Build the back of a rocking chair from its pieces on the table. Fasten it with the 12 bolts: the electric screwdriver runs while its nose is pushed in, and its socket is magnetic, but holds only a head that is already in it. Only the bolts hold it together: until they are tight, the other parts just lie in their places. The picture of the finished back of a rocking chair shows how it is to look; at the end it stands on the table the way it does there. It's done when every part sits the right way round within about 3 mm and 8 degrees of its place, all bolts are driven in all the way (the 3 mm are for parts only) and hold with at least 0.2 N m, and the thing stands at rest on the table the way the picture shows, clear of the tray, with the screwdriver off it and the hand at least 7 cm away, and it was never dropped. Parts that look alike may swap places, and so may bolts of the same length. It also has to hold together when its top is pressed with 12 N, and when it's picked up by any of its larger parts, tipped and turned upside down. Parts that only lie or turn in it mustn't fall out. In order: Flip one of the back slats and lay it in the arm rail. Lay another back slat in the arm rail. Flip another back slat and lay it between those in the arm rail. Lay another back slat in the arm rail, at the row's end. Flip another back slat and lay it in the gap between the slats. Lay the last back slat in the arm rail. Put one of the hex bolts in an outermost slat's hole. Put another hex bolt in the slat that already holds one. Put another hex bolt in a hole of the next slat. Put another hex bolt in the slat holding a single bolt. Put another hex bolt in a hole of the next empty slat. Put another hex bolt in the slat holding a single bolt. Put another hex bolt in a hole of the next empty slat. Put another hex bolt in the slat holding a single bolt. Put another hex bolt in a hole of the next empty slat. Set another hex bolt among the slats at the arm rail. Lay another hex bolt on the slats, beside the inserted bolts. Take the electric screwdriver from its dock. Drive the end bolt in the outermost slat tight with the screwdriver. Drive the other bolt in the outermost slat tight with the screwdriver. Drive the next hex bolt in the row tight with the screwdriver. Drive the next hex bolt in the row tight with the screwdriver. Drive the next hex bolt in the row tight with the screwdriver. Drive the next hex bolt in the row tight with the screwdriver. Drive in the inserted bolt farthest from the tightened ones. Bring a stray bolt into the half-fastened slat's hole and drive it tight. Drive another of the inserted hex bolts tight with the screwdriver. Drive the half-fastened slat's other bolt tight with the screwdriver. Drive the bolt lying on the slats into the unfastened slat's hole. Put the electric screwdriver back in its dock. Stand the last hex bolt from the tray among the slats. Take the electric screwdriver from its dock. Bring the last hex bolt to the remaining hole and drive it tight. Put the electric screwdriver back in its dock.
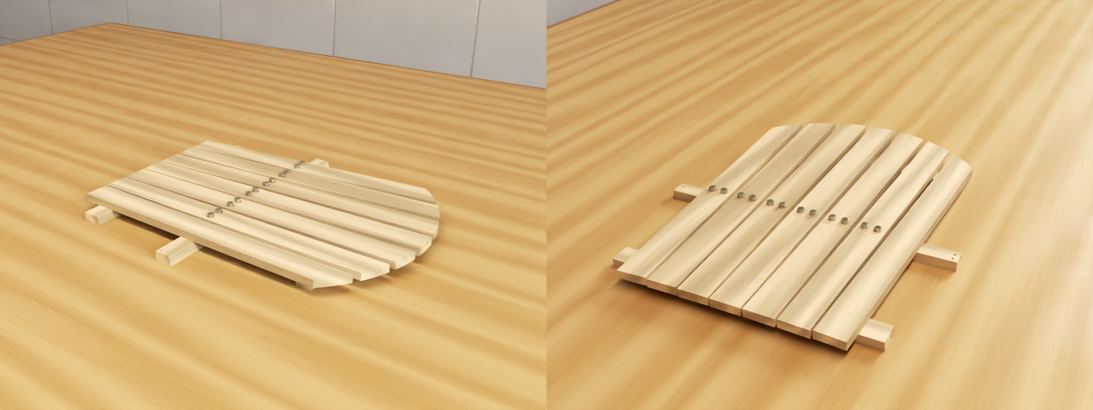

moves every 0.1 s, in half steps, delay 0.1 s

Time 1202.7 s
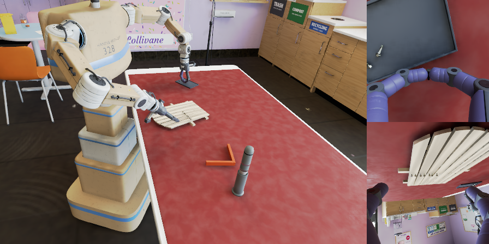C534 R491662511542565564428481566110t500436646i500563647e430592426 L514682646508599488552486416001t500510630i500492631e470577672

L497494479490472499500
L495494478489472501500e500498500
L495494478489472501500
L497494479489472501500
L495496478491472502500
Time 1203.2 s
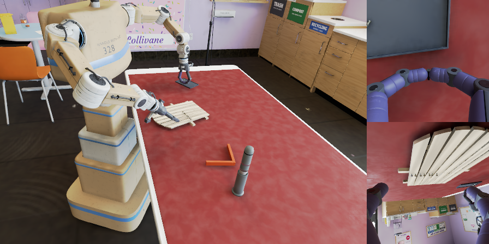C534 R491662511542565564428481566110t500436646i500563647e430591426 L514682641510598482571480432001t500510630i500492631e468577673

L495494478489472501500
L497494481489474501500
L497492481489472501500
L497494481489472503500
L495494480489472503500
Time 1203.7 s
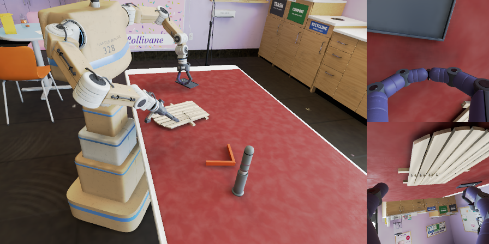C534 R491662511542565564428481566110t500436646i500563647e430591426 L514681636514596476586476454001t500510630i500492631e467578675

L497494479489474503500
L497494479489474503500
L497496481487472503500
L497494481487474503500
L497494481488474505500
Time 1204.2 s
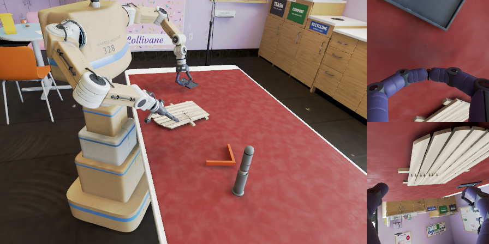C534 R491662511542565564428481566110t500436646i500563647e430591426 L514680630518594470596476483001t500510630i500492631e465579676

L497496479488474505500
L499496479486474505500
L497496479486474505500
L497494481486474507500t500496498
L497494481486474507500
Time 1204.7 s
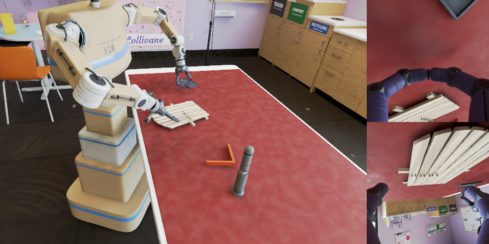C534 R491662511542565564428481566110t500436646i500563647e430591426 L514680625522591464598480509001t500510630i500492631e464580676

L497494481488474507500
L497494481488476507500
L495494480486476507500
L497494481486476507500
L497494481486474507500
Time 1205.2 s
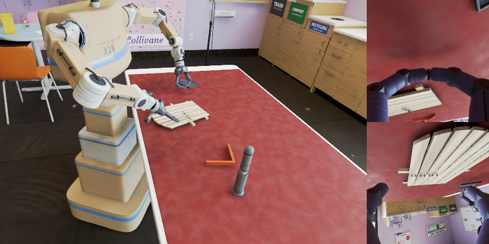C534 R491662511542565564428481566110t500436646i500563647e430591426 L514679620525588459594489533001t500510630i500492631e463581677

L497494479486476507500
L497494481485476509500
L495496480485476509500
L497496479485476509500
L497496479485476509500
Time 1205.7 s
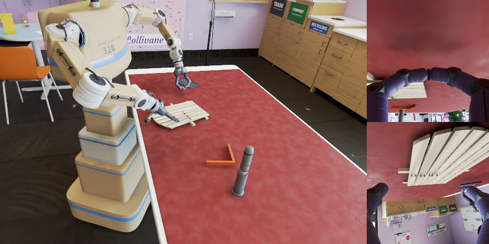C534 R491662511542565564428481566110t500436646i500563647e430591426 L513678615528584454585501553001t500510630i500492631e462583677

L497494481483476508500
L497494481483478508500
L497494481483478510500
L497496481485478511500e508502494
L497496479485478511500
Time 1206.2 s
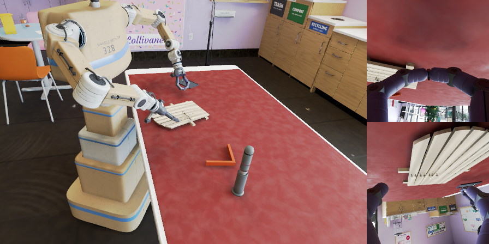C534 R491662511542565564428481566110t500436646i500563647e430591426 L513678610532580448569518570001t500510630i500492631e462584677

L499494479483478510500
L497496481483478510500
L495494480482478512500
L495496480484478513500
L496496484487484509500
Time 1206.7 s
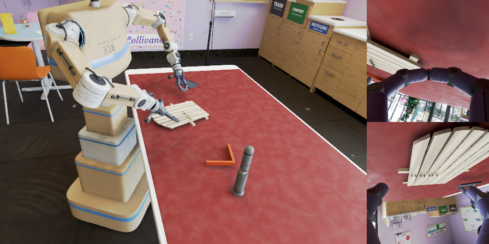C534 R491662511542565564428481566110t500436646i500563647e430591426 L513677604535575444551535578001t500510630i500492631e463586676

hold
L499496498498498500500
hold
hold
hold
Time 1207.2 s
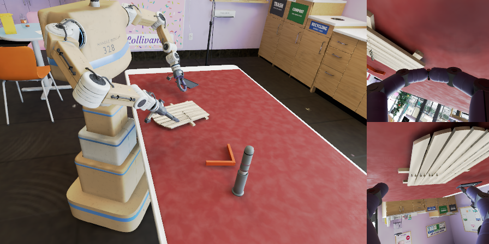C534 R491662511542565564428481566110t500436646i500563647e430591426 L513677603536573442543542580001t500510630i500492631e463587675

hold
L499498498500498502500
L496498493494492507500
L496498484489484512500
L495498480484480513500
L497496481482480512500
L495496480482480512500
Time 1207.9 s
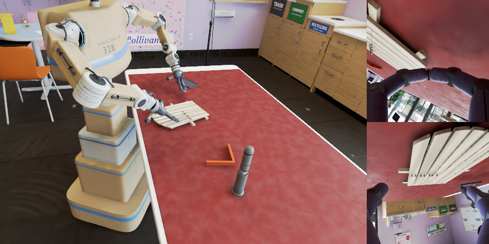C534 R491662511542565564428481566110t500436646i500563647e430591426 L513677600537571440532550580001t500510630i500492631e463588675

L497496481482480514500
L497494481482480514500
L497494479482480514500
L497494479482480514500
L495496478482482514500
